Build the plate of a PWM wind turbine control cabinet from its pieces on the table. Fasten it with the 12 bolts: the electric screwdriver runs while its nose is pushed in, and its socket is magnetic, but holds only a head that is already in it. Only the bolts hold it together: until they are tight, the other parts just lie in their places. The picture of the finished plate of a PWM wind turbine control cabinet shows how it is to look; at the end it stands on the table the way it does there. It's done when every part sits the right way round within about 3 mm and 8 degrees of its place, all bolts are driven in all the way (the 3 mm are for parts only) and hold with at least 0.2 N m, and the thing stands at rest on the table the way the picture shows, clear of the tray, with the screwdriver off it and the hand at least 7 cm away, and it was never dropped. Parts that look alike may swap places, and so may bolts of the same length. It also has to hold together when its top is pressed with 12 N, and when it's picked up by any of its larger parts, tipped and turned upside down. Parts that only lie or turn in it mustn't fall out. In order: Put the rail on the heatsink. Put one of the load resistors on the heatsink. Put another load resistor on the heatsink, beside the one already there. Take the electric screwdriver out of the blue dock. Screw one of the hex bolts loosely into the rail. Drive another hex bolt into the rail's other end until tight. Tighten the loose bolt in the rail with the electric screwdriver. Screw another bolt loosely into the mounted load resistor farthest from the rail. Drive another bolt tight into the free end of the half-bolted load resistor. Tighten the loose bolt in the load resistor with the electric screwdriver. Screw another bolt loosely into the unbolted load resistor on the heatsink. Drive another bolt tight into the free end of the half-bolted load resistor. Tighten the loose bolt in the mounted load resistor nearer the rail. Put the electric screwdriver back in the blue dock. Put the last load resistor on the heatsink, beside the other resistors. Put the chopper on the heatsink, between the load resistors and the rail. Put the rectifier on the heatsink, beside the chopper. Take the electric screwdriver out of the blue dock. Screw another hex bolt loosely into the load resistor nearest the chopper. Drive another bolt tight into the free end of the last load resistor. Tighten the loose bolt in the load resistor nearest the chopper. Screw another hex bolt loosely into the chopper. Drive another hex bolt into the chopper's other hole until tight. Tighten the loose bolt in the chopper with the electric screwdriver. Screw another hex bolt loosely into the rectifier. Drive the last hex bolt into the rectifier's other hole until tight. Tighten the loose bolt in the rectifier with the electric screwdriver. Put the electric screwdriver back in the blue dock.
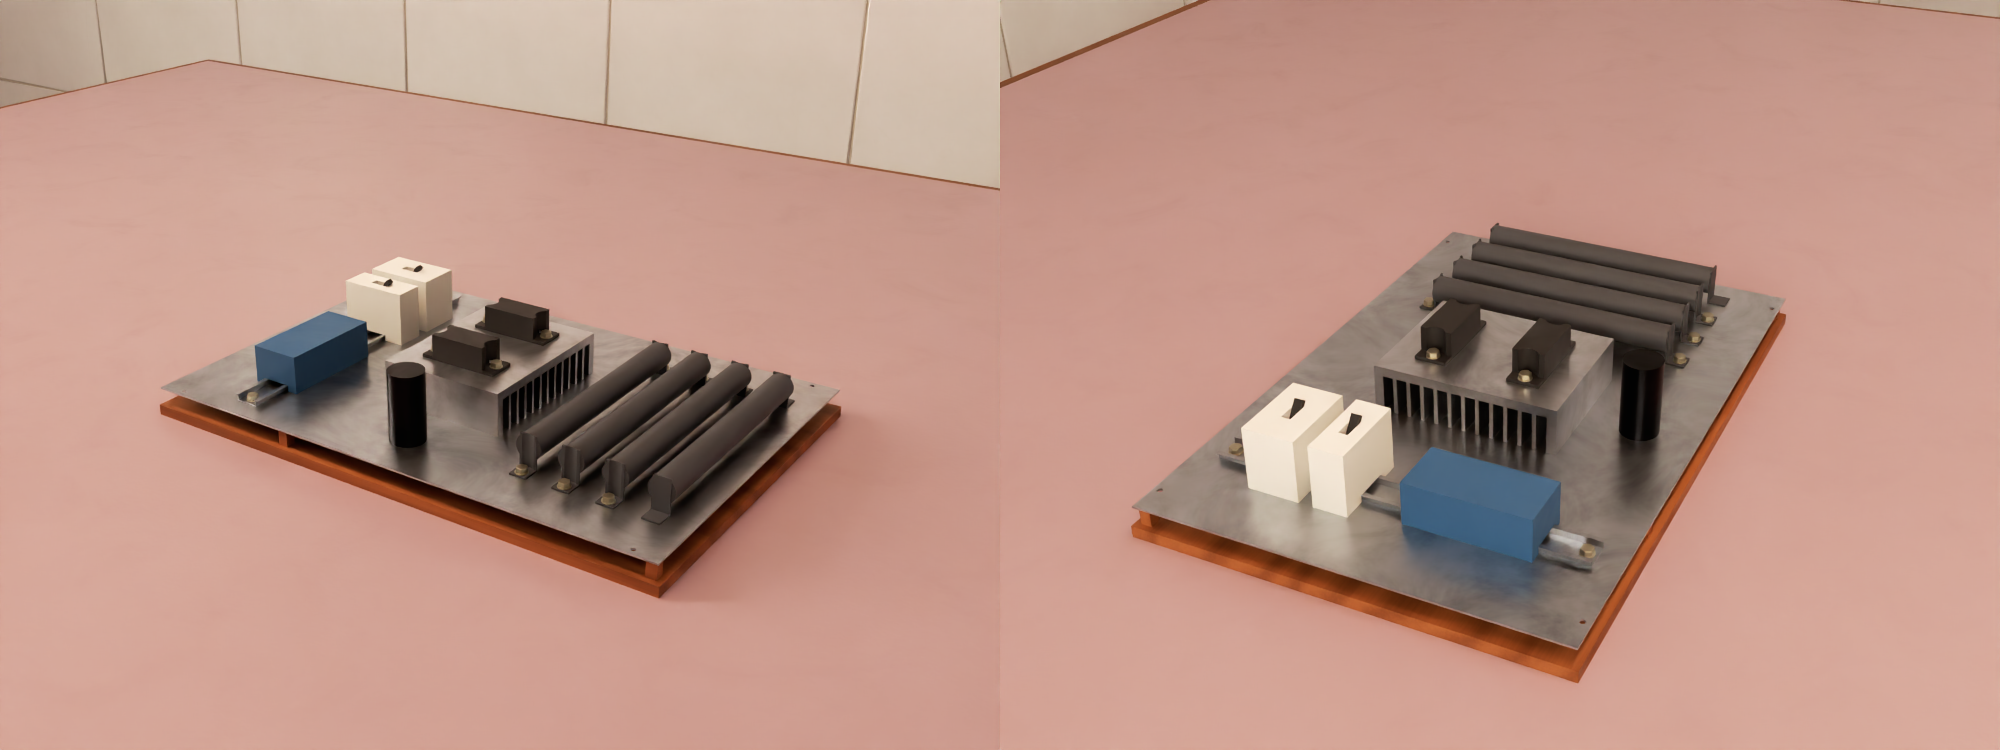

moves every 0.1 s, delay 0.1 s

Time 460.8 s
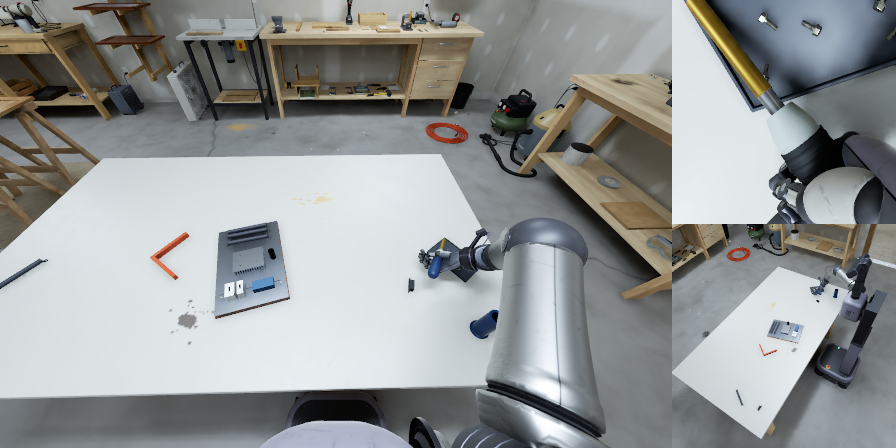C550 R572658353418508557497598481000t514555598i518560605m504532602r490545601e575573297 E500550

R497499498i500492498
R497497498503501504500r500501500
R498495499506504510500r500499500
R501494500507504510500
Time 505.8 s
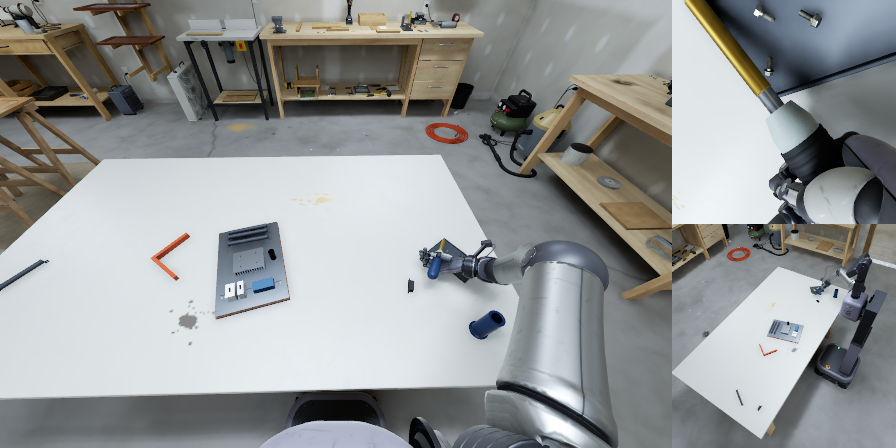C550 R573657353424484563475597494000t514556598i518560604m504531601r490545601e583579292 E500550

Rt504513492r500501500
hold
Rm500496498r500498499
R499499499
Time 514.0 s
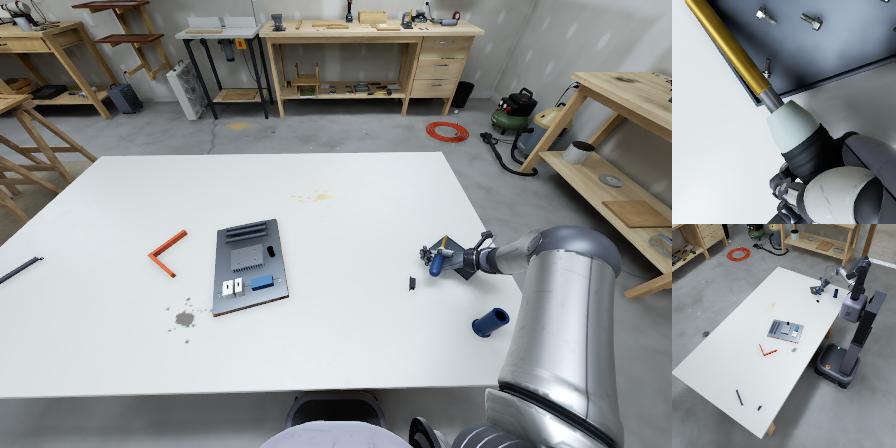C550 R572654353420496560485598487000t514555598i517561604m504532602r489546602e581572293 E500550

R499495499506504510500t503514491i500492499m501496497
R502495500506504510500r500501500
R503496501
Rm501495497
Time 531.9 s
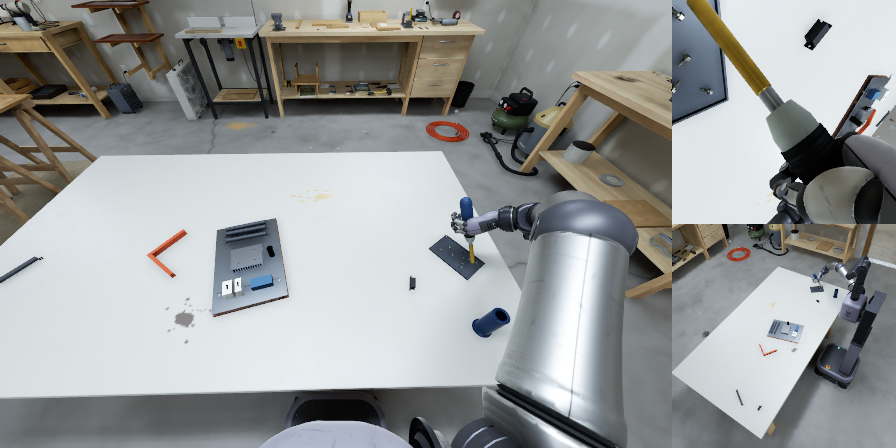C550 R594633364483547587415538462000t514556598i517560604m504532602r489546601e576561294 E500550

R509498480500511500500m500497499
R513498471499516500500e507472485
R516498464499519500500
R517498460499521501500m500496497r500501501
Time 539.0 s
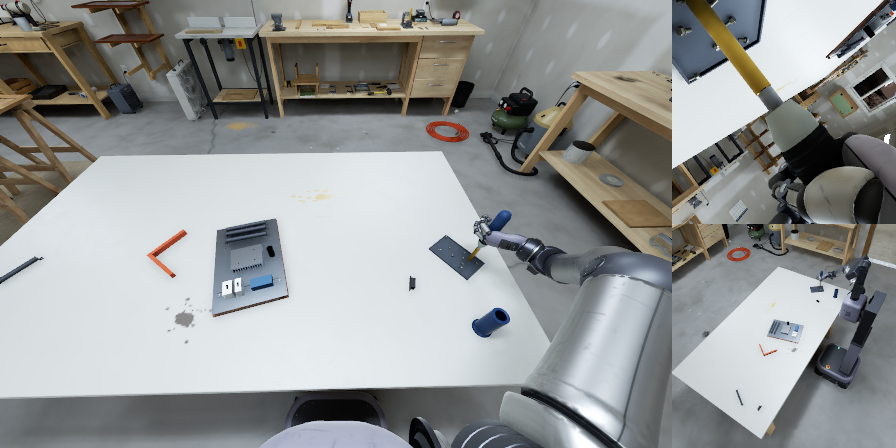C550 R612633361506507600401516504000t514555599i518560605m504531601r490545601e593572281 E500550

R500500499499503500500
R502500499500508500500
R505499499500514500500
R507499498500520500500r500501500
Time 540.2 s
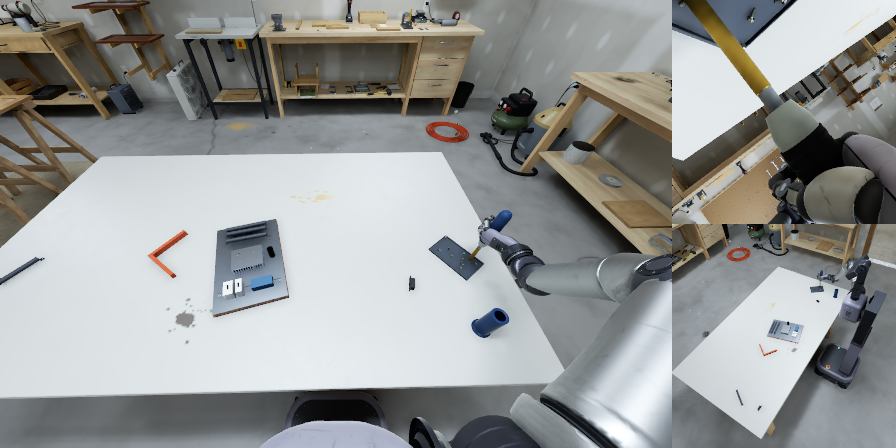C550 R619634359557506582418516555000t514555598i518560605m504532601r490545601e596562275 E500550

R505499494500526500500
R505499494499526500500r500499500
R505499494499526500500
R504499493499526500500
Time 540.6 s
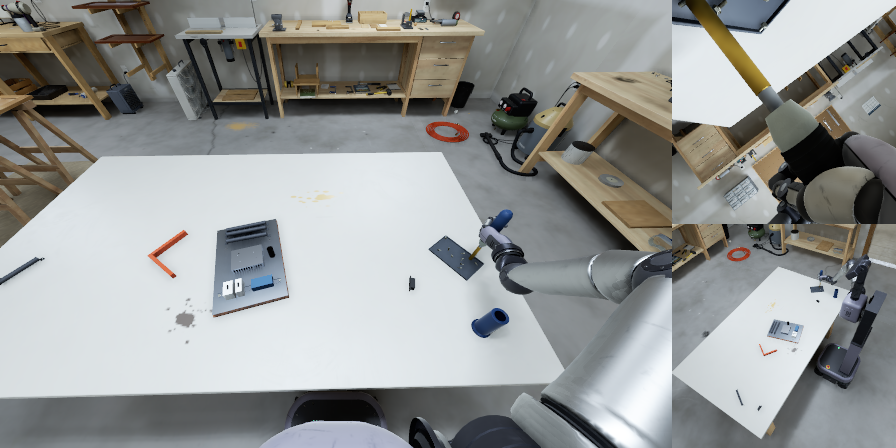C550 R622634357577506563437515576000t514555598i518560605m504532601r490546601e595560276 E500550

R503499492499526500500e489500513
R502499492500526500500t501513492
R502499492500526500500i499492498r500501500
R502499492500526500500
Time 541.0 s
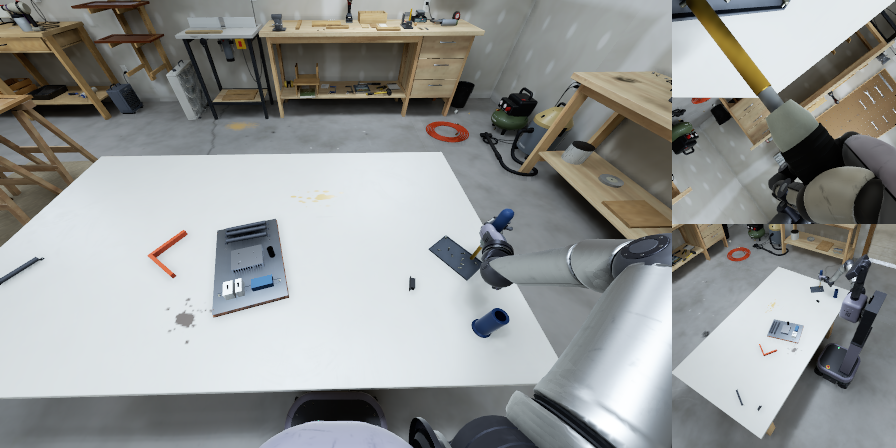C550 R624634354592506539461516591000t514555598i518560605m504532601r490545601e592559280 E500550

R502499492500526500500
R501498493500526501500r500498500
R500499493500526501500e488509514
R500499493500526500500
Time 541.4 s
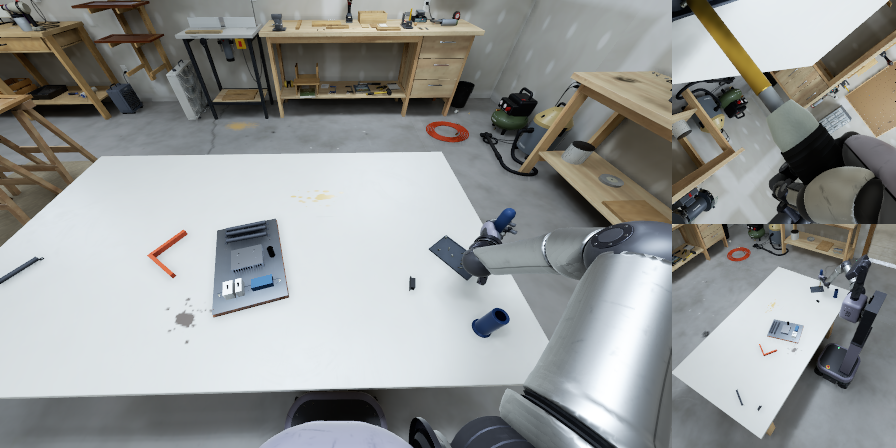C550 R625634351599506512488516598000t514555598i518560604m504532601r490546601e587560285 E500550

R499499493500526500500r500502501
R499499492500523500500r500504501
R501499493500517500500r500503501
R504498493500511500500r500499499
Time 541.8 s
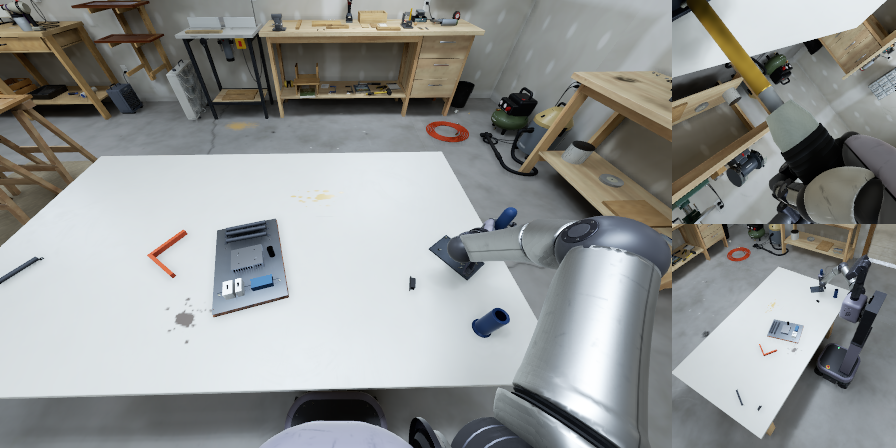C550 R626633348598506484515516598000t514555598i518560604m504532601r489546602e583564290 E500550

R507498493m500498499r500495498
R508498493500503500500
R508498493r500498499
R506498493r500502501
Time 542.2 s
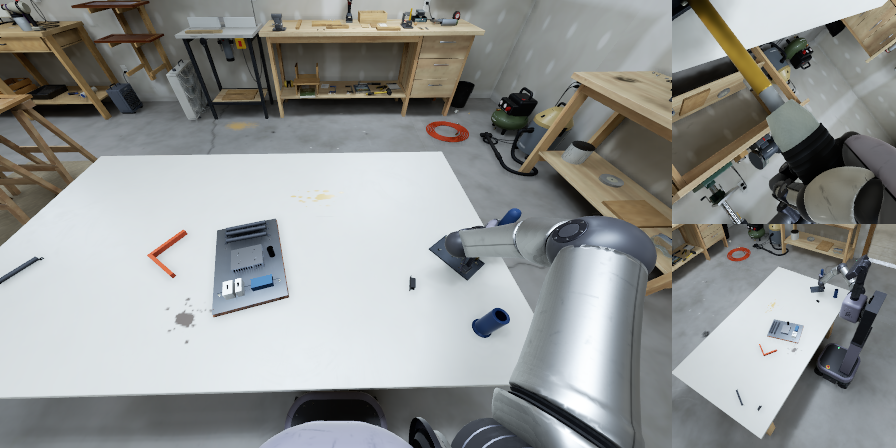C550 R627633346596506474525516596000t514555598i518560604m504532601r489544601e582565290 E500550

R505498494r500503501
R504498494r500501501
R503498495r500499500
Rr500497499
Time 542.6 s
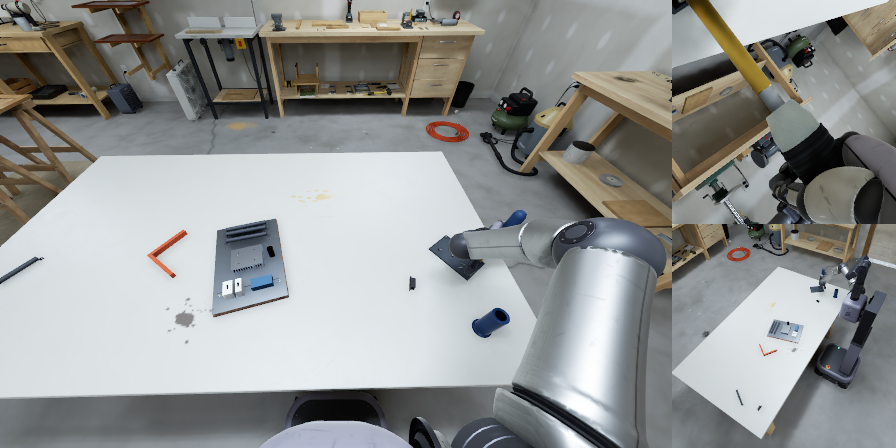C550 R629633344596506474525516596000t514555598i518560604m504532602r489546602e584564289 E500550

R501498498501500500500r500499499
Rr500501500
Rt502514491
Rr501499500
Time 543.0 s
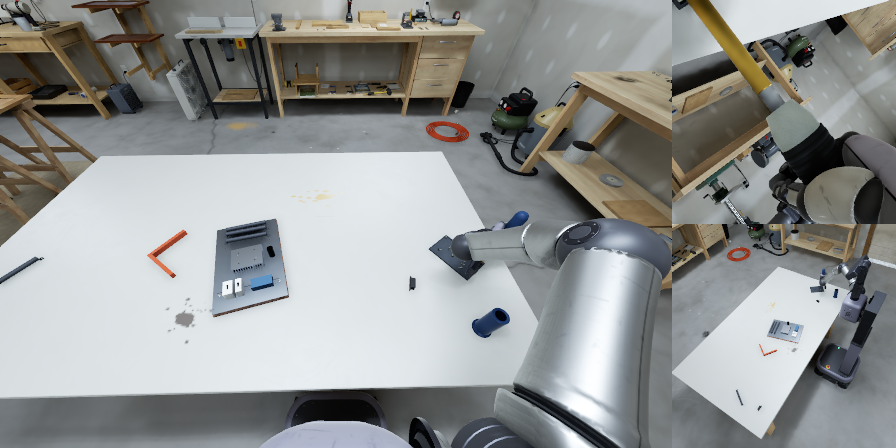C550 R630633344596506474525516596000t514555598i518560604m504532602r489546601e584564289 E500550

R499498499r501497499
Rt502513492
Rt502512492r500499500
hold
Rt502513492r500501500
Rt502512493r500501500
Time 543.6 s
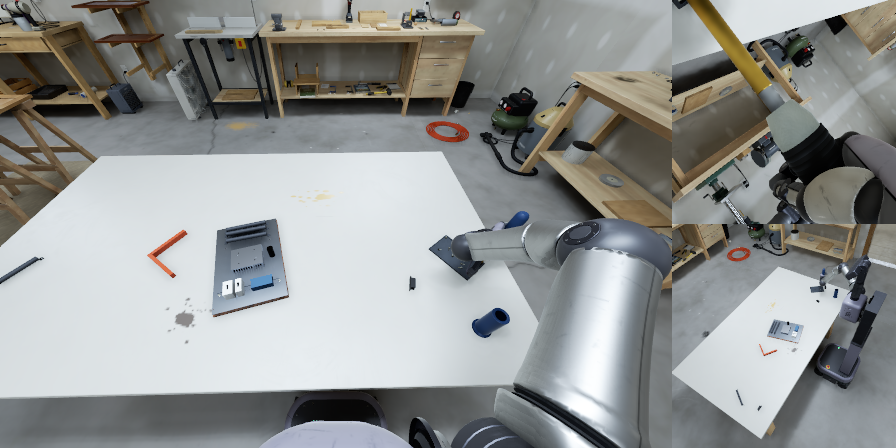C550 R630633344596506474525516596000t514556598i518560604m504532602r490545601e584564289 E500550

hold
Rt502513492r500498499
Rt502514491i499493499
hold
Rm500497498r500499500
Ri500491498r500500501
hold
Rr500501500
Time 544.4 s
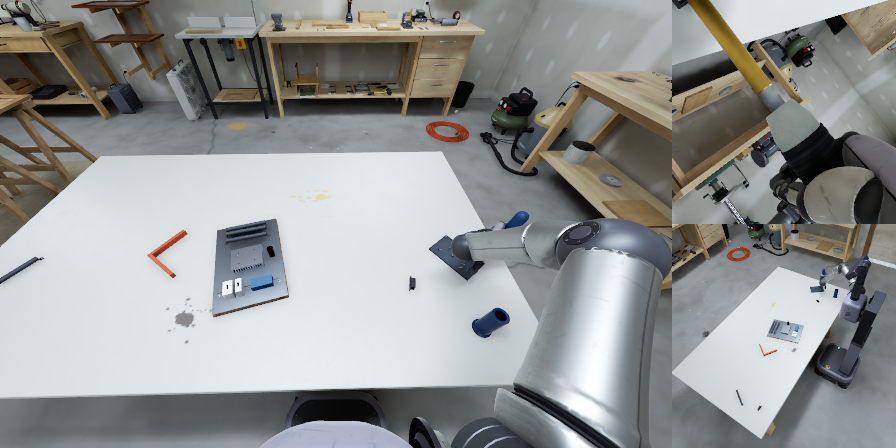C550 R630633344596506474525516596000t514556598i517561605m504532601r490544601e584564289 E500550

Rr500501500
Ri499492499
R499498499m500498499r500498499
R498497499501500501500t501512492
R497495499
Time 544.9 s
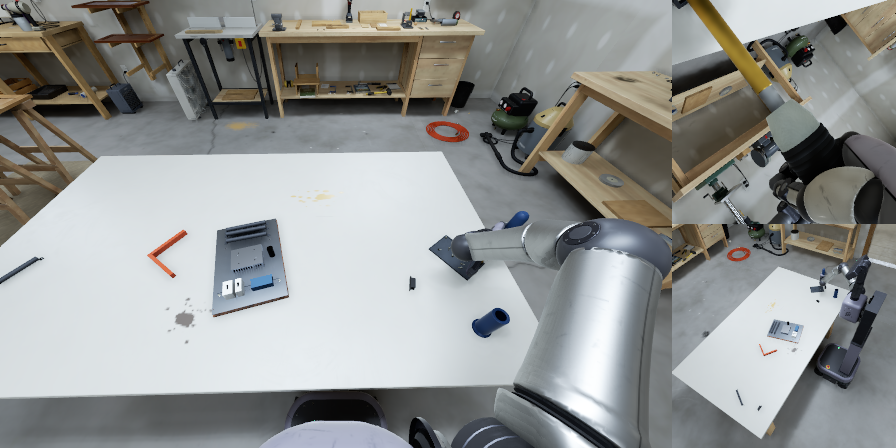C550 R630633344596506474525516596000t514556598i517561605m504532601r490545601e584564289 E500550

R496493499
R496491500r500500501
R496491500i500491498m500497499
Rr500501501
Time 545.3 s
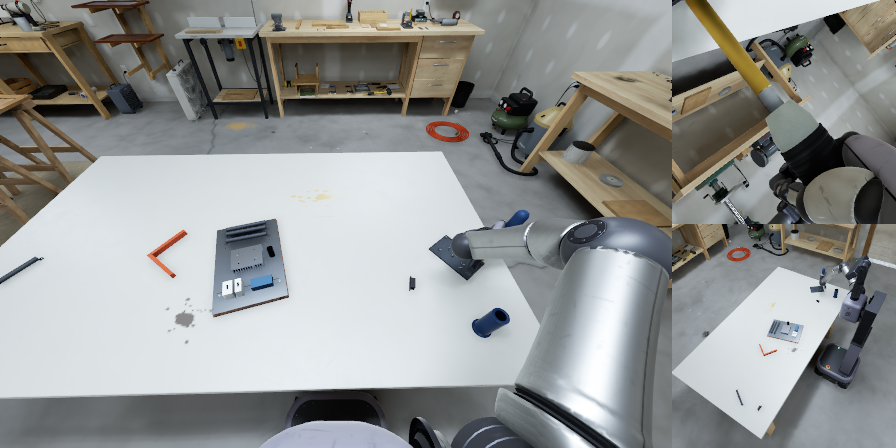C550 R629632344596507474525515596000t514556598i517561605m504532601r490544601e584563288 E500550

R497495498r500502501
R498497495i499492498r500503501
R499497490r500501500
R499498483r500499499
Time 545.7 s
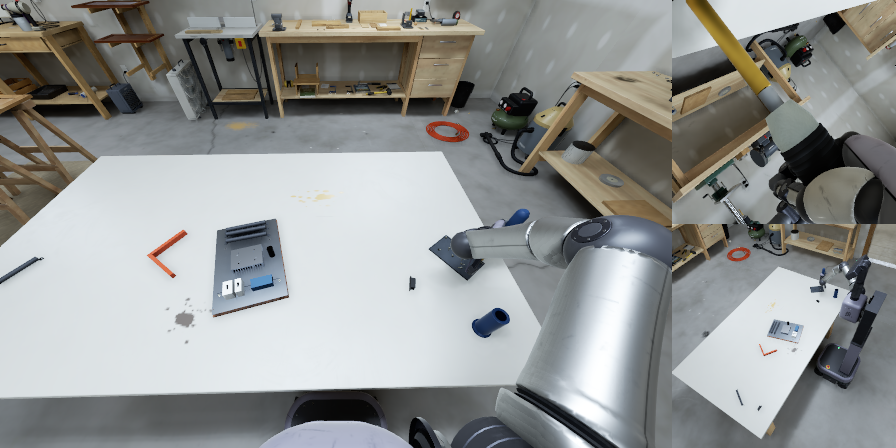C550 R629631343596507474525515596000t514556598i518560604m504532602r490547602e584561288 E500550

R500498477t502511493r500497499e512494487
R500498473r500497499
R500498471r500499499
R499498470r500502500
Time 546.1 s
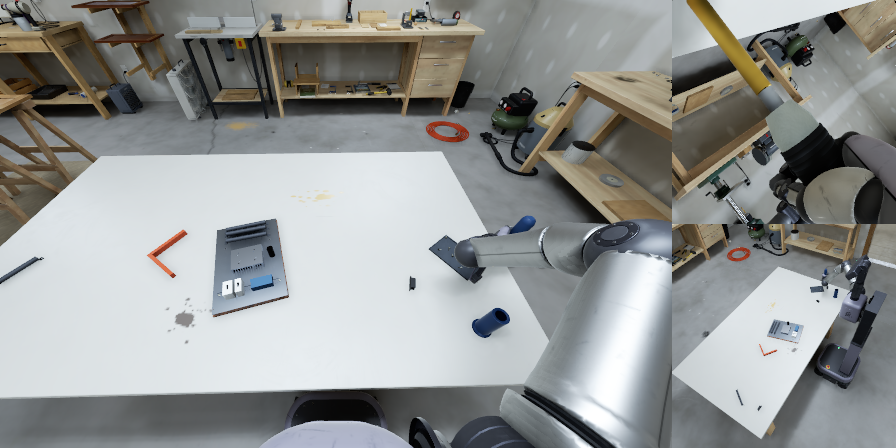C550 R629630336596507474525515596000t514556598i517560604m504532602r489544601e587560285 E500550

R499498470m500497498r500502501
R500497471r500499500
R500496472t501511493
R499497476
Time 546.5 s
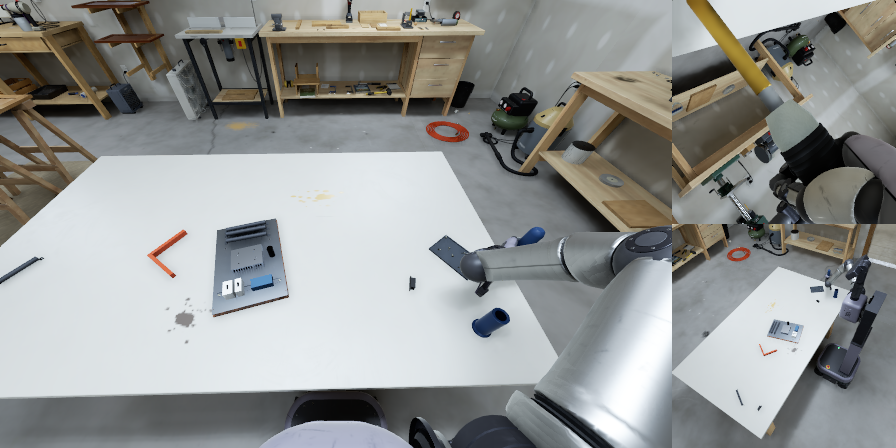C550 R629630327596507474524515596000t514556598i517560604m504531601r489545601e590557280 E500550

R499499481r500501500e508497489
R498499488
R499499493
Rr500499500
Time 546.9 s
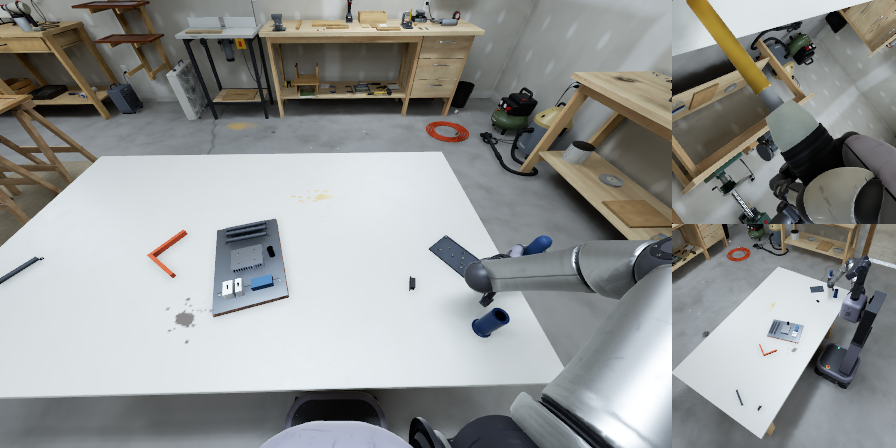C550 R629630322596507474524515596000t514556598i517560604m504531601r489546601e593555277 E500550

Rr500498499
hold
Rr501500500
Rr500500501
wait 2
Rr500502501e497498503
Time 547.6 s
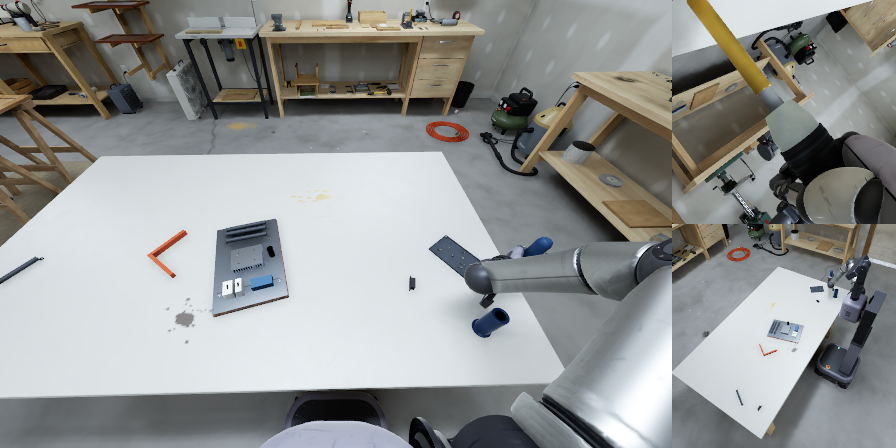C550 R629630321596507474525515596000t514556598i517560604m504531601r489545601e593555276 E500550

Rr500503501e490494509
Re482490515
Rr500500499e477488519
Rr500497499
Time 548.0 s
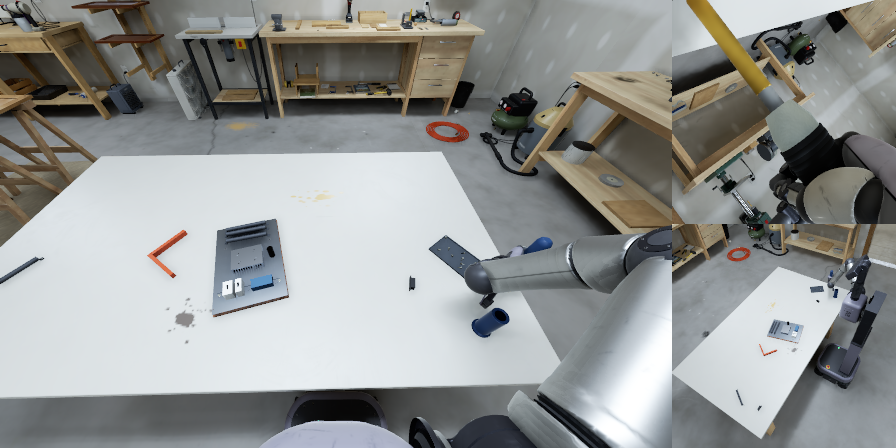C550 R629630321596507474525515596000t514556598i517560604m504531601r489547602e590554279 E500550

Rt501511494r500496498
hold
Rt502512493r500501500
Rt502514491i500493499
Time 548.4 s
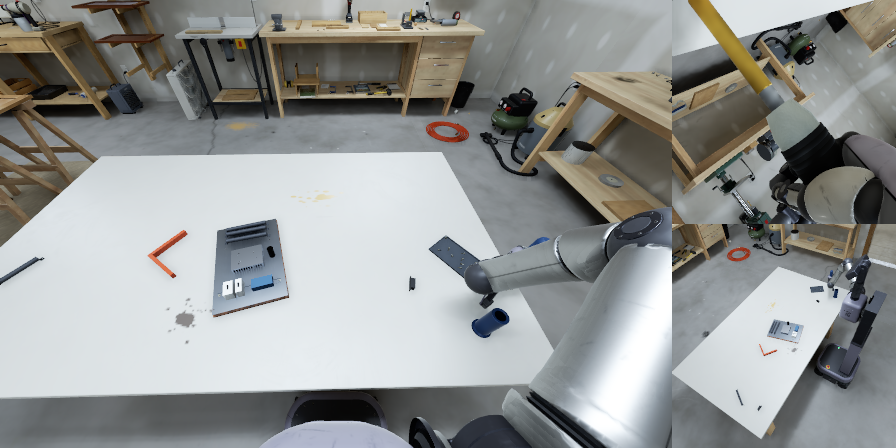C550 R629631321596507474525515596000t514554599i517560604m504531601r489544600e586552282 E500550

hold
Rr500499500
Rr500498499
Rt501511493
R498499500i500492498r501500500
R497499500500499501500
R495500503498497501500
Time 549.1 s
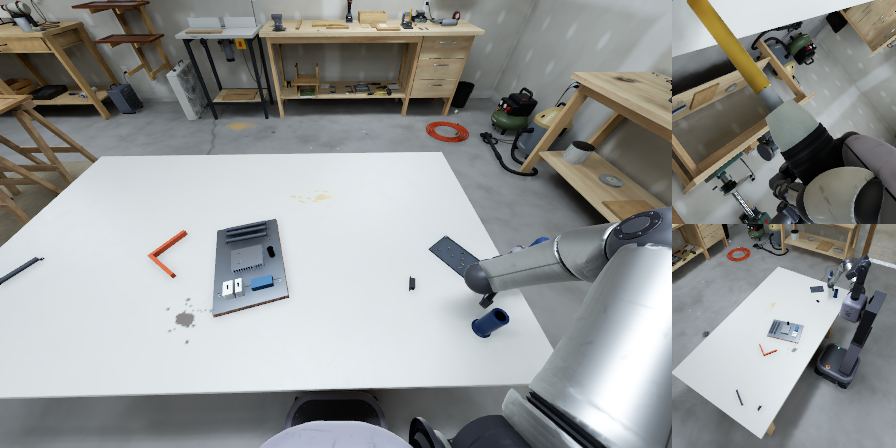C550 R629631321596507474525515596000t514556598i518560604m504531601r490544601e586552282 E500550

R494501506496494501500r500499500
R491502512492490502500
R488504516489486502500
R485505520487483503500r500501500
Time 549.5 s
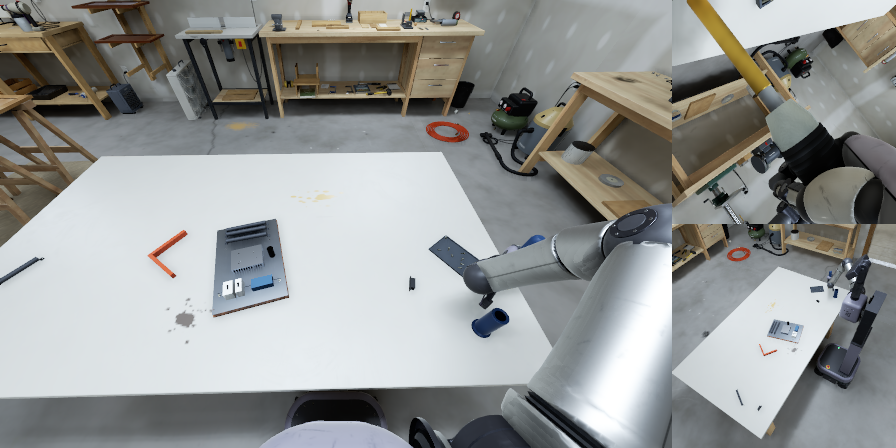C550 R627632324598507481517521596000t514556598i518560604m504531601r490544601e585552283 E500550

R484505521486482503500
R483505521486481503500
R483505521485481503500r500498500
R483505522485480503500
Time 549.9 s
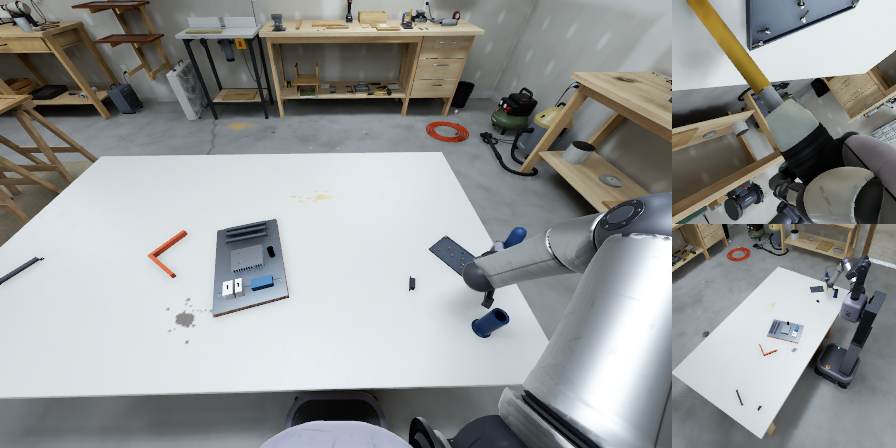C550 R623634331600508499498536593000t514556598i518560604m504531601r490545601e582550284 E500550

R483505521485480503500t502511493
R484505522485480503500r499503501
R484504522485481503500r499504501
R484503523485481503500e494494500
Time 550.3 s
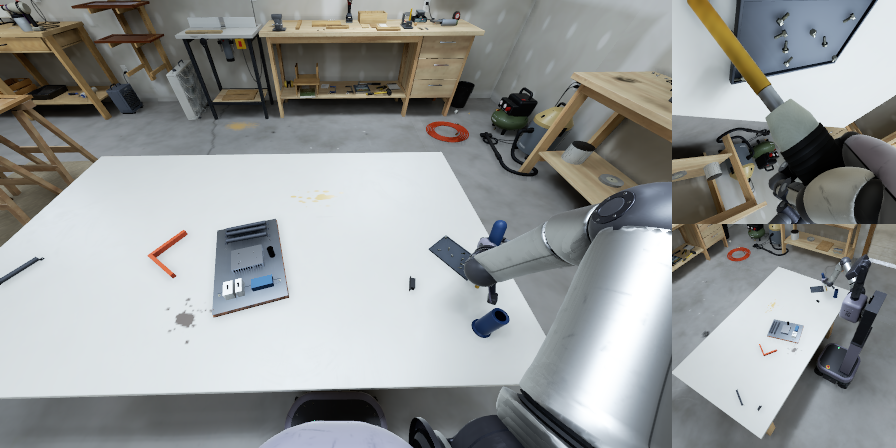C550 R618636339597512519477551583000t514556598i518560604m504531601r490545601e579547285 E500550

R484503523484481503500r500499499
R484504523484481502500r501496498
R484504523485480500500
R484505522486480498500
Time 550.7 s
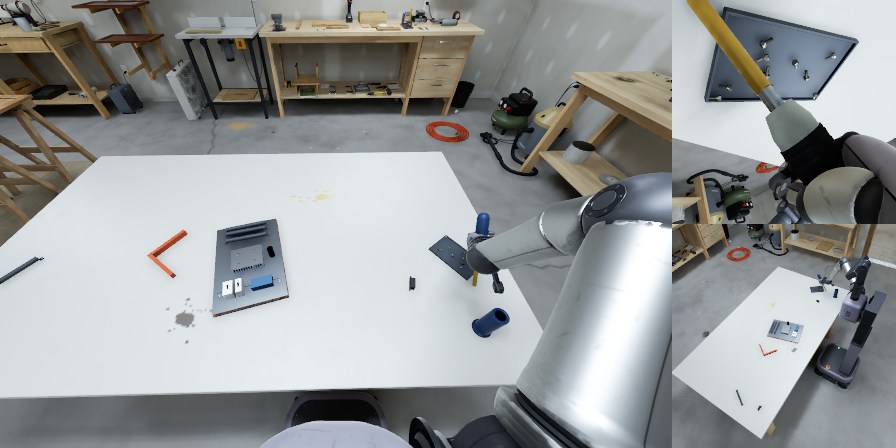C550 R613638347591519536461563567000t514556598i518560604m504531601r490545601e576545286 E500550

R485504522486481496500
R485504523486481494500
R485504523487481493500r500501501
R485505523487480492500
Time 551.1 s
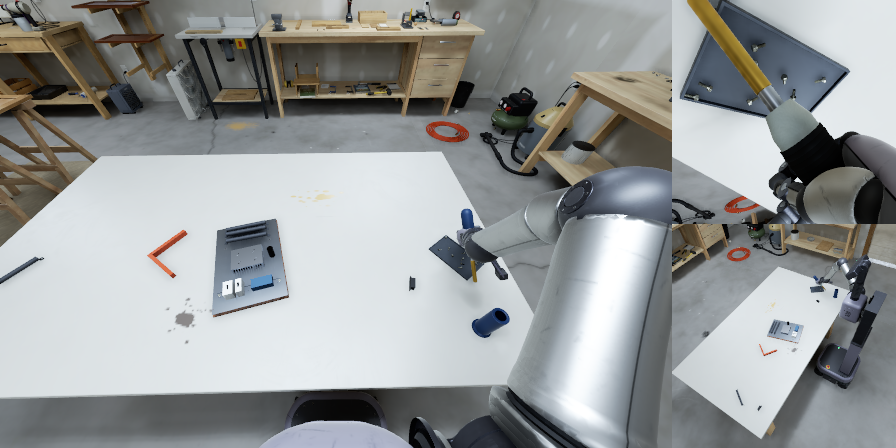C550 R608640355583521551452575546000t514556598i518560604m504531601r490544600e572546289 E500550

R485505524487480492500
R485505523487480492500
R484504523487481492500r500501500
R484504523487481492500
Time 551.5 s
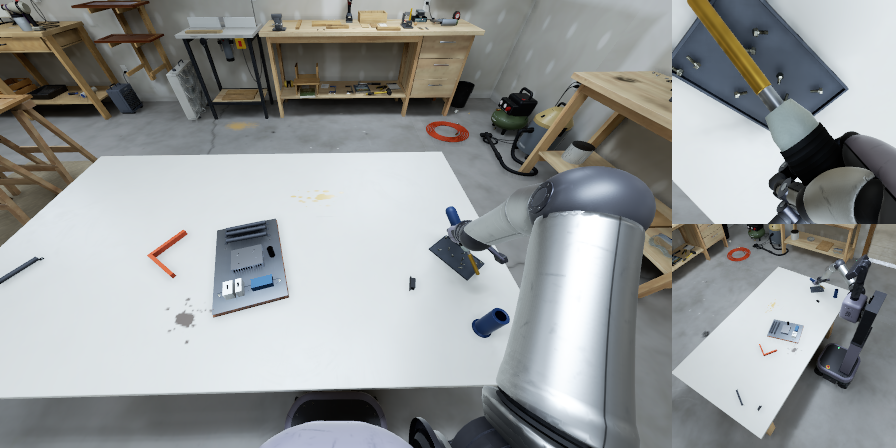C550 R604642364572522565452584525000t514556598i518560604m504531601r490545601e568548293 E500550

R484505523487481492500
R485505523487481492500r500498499
R486507521488482492500
R488510517490484493500
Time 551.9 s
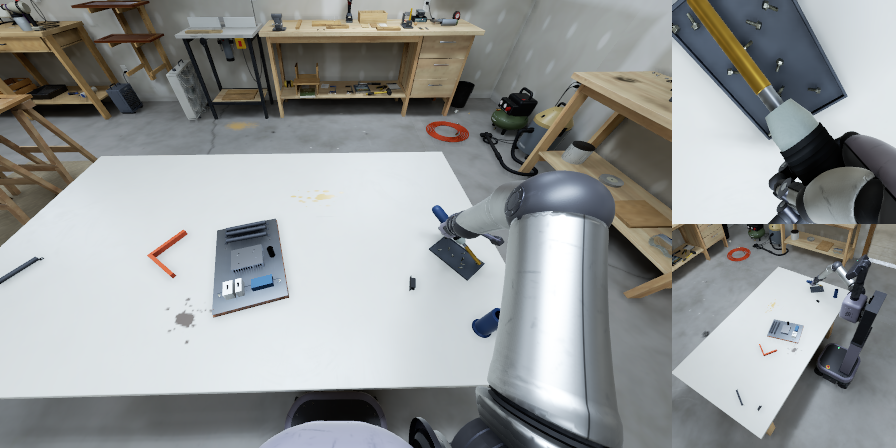C550 R599644372560526576457590502000t514556598i518560604m504531601r490545601e564552296 E500550

R491515512492486494500i499492499
R494519507494489495500r500501501
R497522503495492495500
R498521500497494496500
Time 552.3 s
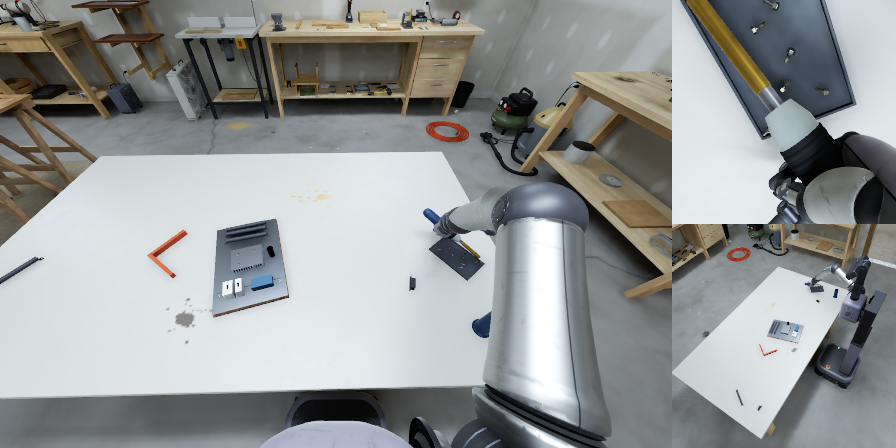C550 R596649376550529581464593488000t514556598i518560605m504531601r490544601e564558299 E500550

R499519499498496497500r500501500
R499512498499497498500
R500507498
R499501498499499500500r500498499
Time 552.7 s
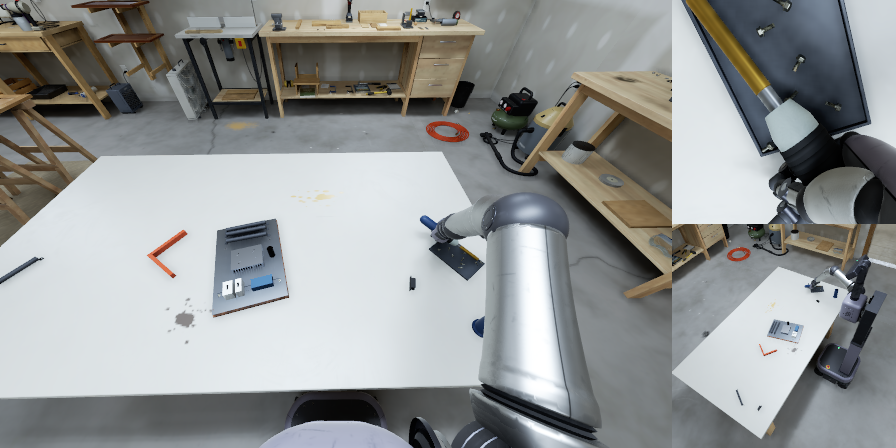C550 R596656376547529583468594485000t514556598i518560605m504531601r490545601e564564300 E500550

hold
R499498499
hold
Rr500501501
Rm501497498
hold
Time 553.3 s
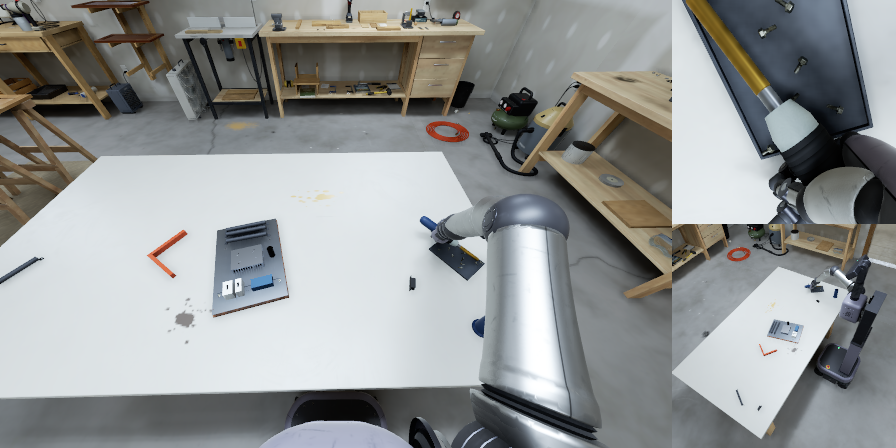C550 R596656376547530583468594484000t514556598i518560605m504531601r490544601e564564300 E500550

Rm501496497r500501500
Rm501495497
hold
Rm500497498r500498499
Rt501510494
R499499499m500498499
R499500498i499491498m500499500
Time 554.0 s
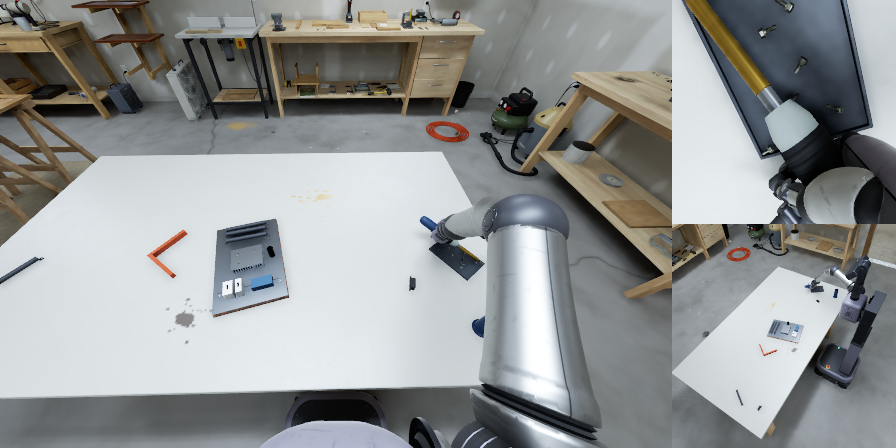C550 R596656376547530583468594484000t514556598i518560605m504529600r490544600e564564300 E500550

R500501498500500499500t502512493r500501501
R502502498
R502502498i500492498m500498498
R502501499t502513492r500501500
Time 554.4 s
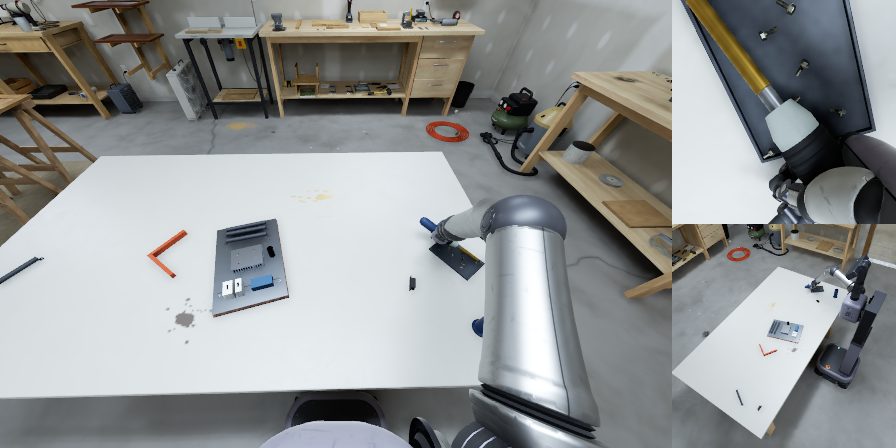C550 R596657376547530583469594484000t513555599i517560604m504531601r490545601e564565300 E500550

R501501499
Rm500499500
Rr500498499
hold
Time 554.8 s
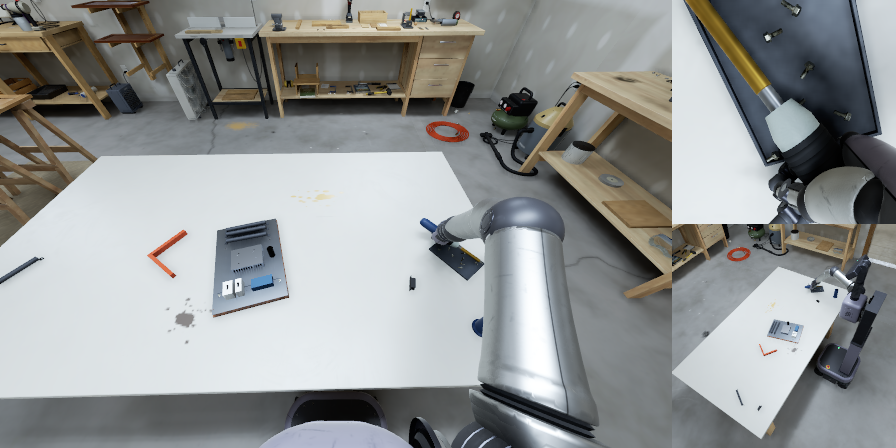C550 R597658376547529583469594484000t514555598i518560604m504531601r490546601e564566300 E500550

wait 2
Rm500497498
hold
R500498498
R501498496m500498499
R502498495
hold
Rt502513492
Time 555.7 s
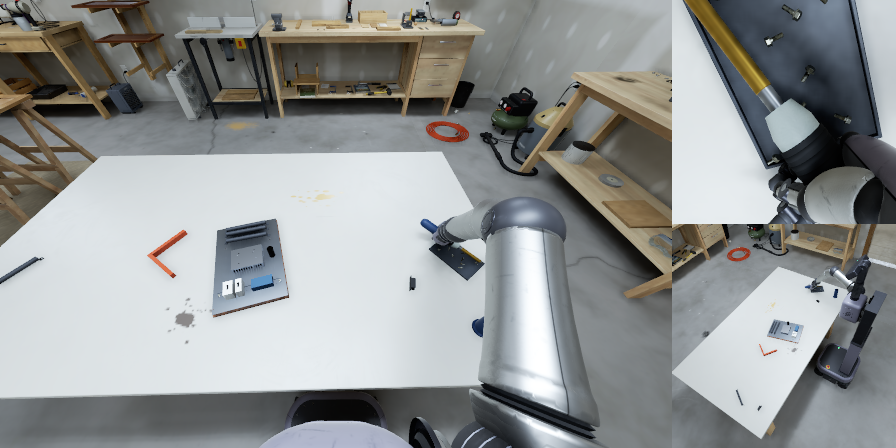C550 R597658376547530583469594484000t514555598i518560604m504531601r490544600e565566300 E500550

hold
hold
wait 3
R499499500t503513491
R498499501
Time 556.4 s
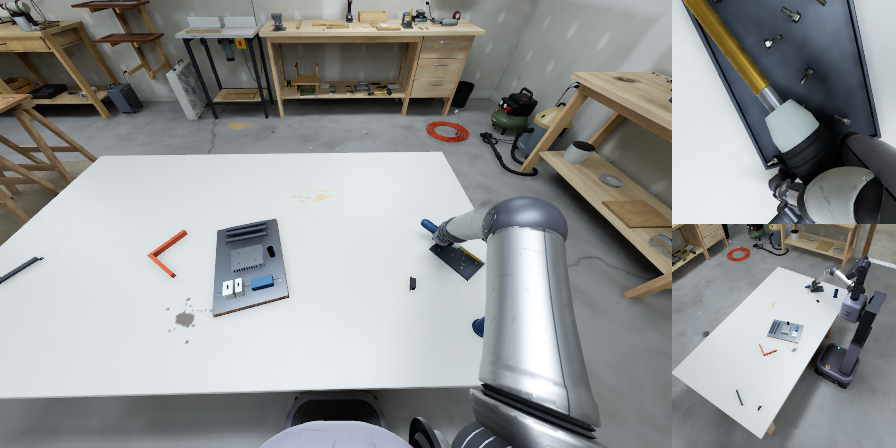C550 R598658375547530583469594484000t514555598i518560604m504531601r490544600e565565300 E500550

R498498501505502497500t503512492
R500496499510504494500t502511493i499492498
R501494497510504493500
R502494496
